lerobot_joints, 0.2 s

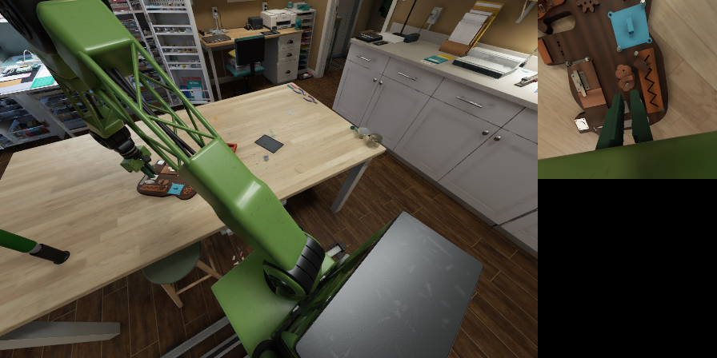R joints -18 41 108 -7 41 161, 757 201 59, -14 -13 -98, -67 74 0, 12. Torso joints 555. Base. Camera -2 145 710, 48 -41 -78, -65 -76 0
{"j1.pos": -17.6, "j2.pos": 40.9, "j3.pos": 107.8, "j4.pos": -6.8, "j5.pos": 41.2, "j6.pos": 161.3, "grip.pos": 12, "t1.pos": 555.0, "forward.pos": 0.0, "left.pos": 0.0, "turn_left.pos": 0.0}

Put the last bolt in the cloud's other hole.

{"j1.pos": -17.5, "j2.pos": 40.9, "j3.pos": 107.8, "j4.pos": -6.7, "j5.pos": 41.2, "j6.pos": 161.1, "grip.pos": 12, "t1.pos": 555.0, "forward.pos": -0.9, "left.pos": -4.1, "turn_left.pos": -1.1}
